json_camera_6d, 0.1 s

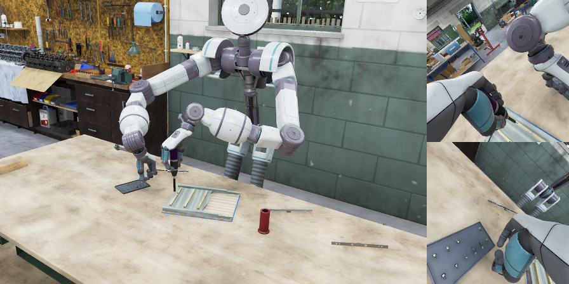R -325 192 1877, 2 98 18, 44 -17 88, 0, tips 24 43 133, 27 73 135, 8 55 93. L -178 103 1694, 1 94 35, 73 -25 64, 23, tips 22 -30 152, 34 -74 154, 9 -75 155. Base. Camera 1608, 3 -94 -33
{"right": {"position": [-0.325, 0.192, 1.877], "rotation": [-0.896, -0.065, 0.439, 0.444, -0.171, 0.880], "gripper": 0.000, "thumb": [0.024, 0.043, 0.133], "index": [0.027, 0.073, 0.135], "middle": [0.008, 0.055, 0.093]}, "left": {"position": [-0.178, 0.103, 1.694], "rotation": [-0.688, -0.244, 0.684, 0.726, -0.245, 0.643], "gripper": 0.023, "thumb": [0.022, -0.030, 0.152], "index": [0.034, -0.074, 0.154], "middle": [0.009, -0.075, 0.155]}, "base": [0.000, 0.000, 0.000]}

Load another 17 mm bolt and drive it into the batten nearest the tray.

{"right": {"position": [-0.333, 0.198, 1.881], "rotation": [-0.955, -0.092, 0.281, 0.295, -0.268, 0.917], "gripper": 0.000, "thumb": [0.024, 0.044, 0.133], "index": [0.027, 0.072, 0.135], "middle": [0.008, 0.055, 0.093]}, "left": {"position": [-0.178, 0.102, 1.694], "rotation": [-0.688, -0.246, 0.683, 0.726, -0.239, 0.645], "gripper": 0.008, "thumb": [0.025, -0.066, 0.139], "index": [0.030, -0.058, 0.148], "middle": [0.007, -0.055, 0.145]}, "base": [0.000, 0.000, 0.000]}
